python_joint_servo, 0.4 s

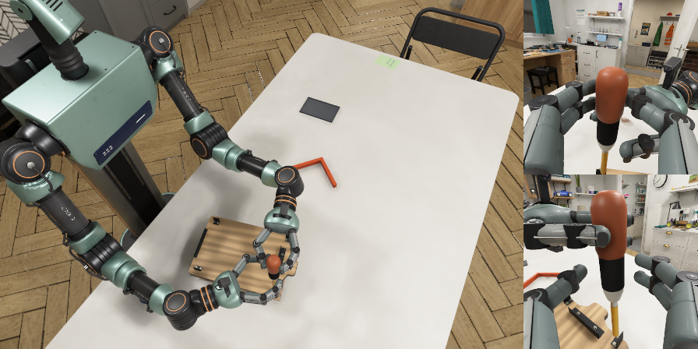R joints 23 10 84 87 -56 19, 673 -116 235, 60 80 -1, 80 -60 2, 55, tips 0 -37 146, 12 36 146, -12 36 146. L joints 39 -15 64 70 -66 18, 678 -110 278, 32 -95 -3, -95 -32 4, 26, tips 0 22 144, 12 -21 146, -12 -22 146. Torso joints 671. Base. Camera 832 -345 1088, -32 46 -83, 86 51 -5
right.servo_j([0.393, 0.169, 1.460, 1.524, -0.978, 0.330])
right.gripper.move(0.055)
right.move_thumb(0.000, -0.037, 0.146)
right.move_index(0.012, 0.036, 0.146)
right.move_middle(-0.012, 0.036, 0.146)
left.servo_j([0.686, -0.261, 1.117, 1.224, -1.151, 0.314])
left.gripper.move(0.026)
left.move_thumb(0.000, 0.022, 0.144)
left.move_index(0.012, -0.021, 0.146)
left.move_middle(-0.012, -0.022, 0.146)
torso.move(0.671)
base.move(0.000, 0.000, 0.000)

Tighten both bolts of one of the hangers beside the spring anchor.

right.servo_j([0.392, 0.169, 1.462, 1.522, -0.978, 0.331])
right.gripper.move(0.056)
left.servo_j([0.685, -0.261, 1.120, 1.223, -1.151, 0.315])
left.gripper.move(0.011)
left.move_thumb(0.000, -0.010, 0.129)
left.move_index(0.012, 0.003, 0.136)
left.move_middle(-0.012, 0.004, 0.135)
